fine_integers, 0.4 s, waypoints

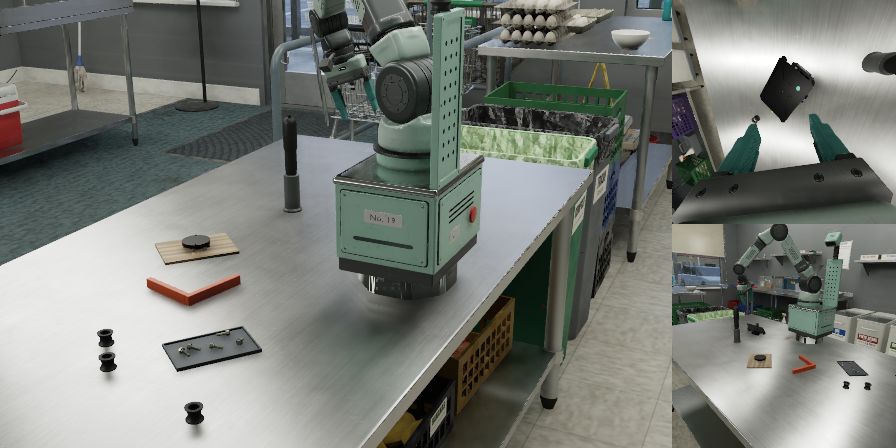R 278 -345 249, -31 -7 -95, 92 23 -32, 68. Camera -629 1469 713, 44 -83 -35, -88 -47 -2
27773,-34464,24870,-17974,-22922,3752,6800

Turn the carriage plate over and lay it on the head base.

26623,-37950,20492,-20684,-17498,4563,6800
